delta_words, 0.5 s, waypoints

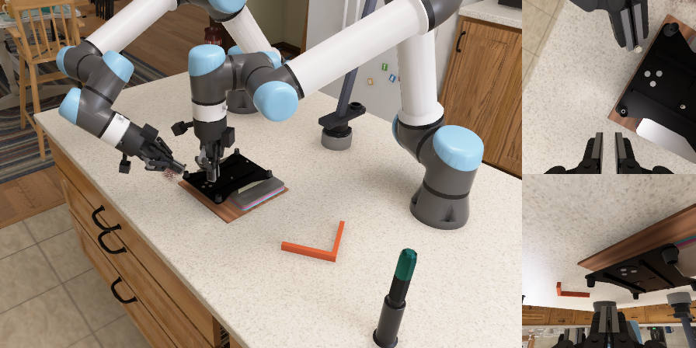R -212 626 946, 79 62 3, -2 -2 100, 2. L -110 602 892, 0 100 0, 34 0 94, 12. Camera 761, 1 57 82, 100 -1 0

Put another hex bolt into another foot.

R right 55 down 9 near 37 tipnear 2 cw 17 tipright 9 close 2 L up 1 tipaway 0
